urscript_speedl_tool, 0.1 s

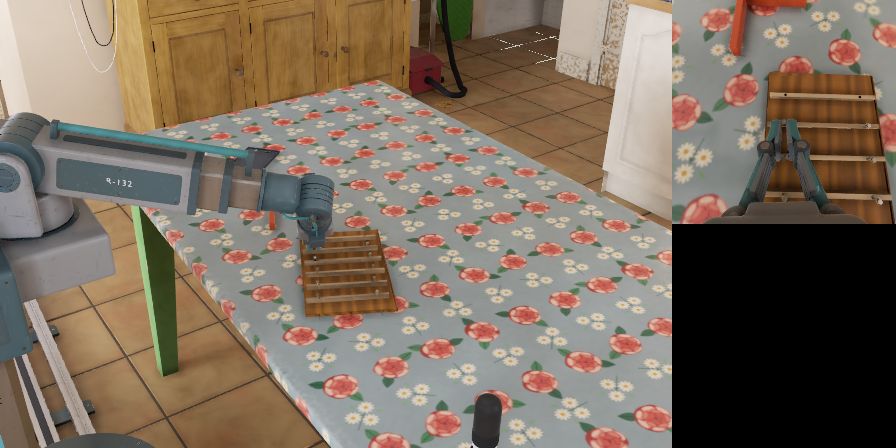R -63 870 1442, -5 79 61, 99 -4 14, 6. Base. Camera 914, -1 50 87, 100 2 0

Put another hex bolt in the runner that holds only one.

speedl(in_tool([0.000, 0.000, 0.000, 0.00, 0.00, 0.00]), a=5)
rq_move(246)
set_base([0.000, 0.000, 0.00])
